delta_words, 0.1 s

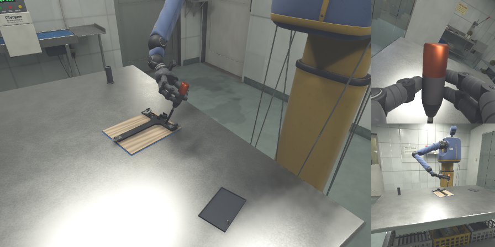R -26 463 934, 44 26 -86, -77 -38 -51, 28, tips 0 -26 176, 15 24 177, -15 24 178. Base. Camera 669, 0 54 84, 100 0 0

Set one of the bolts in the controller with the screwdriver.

R left 25 up 5 away 41 tipnear 1 cw 3 tipright 6 close 15t500519493i500486495m500485495 B500500500
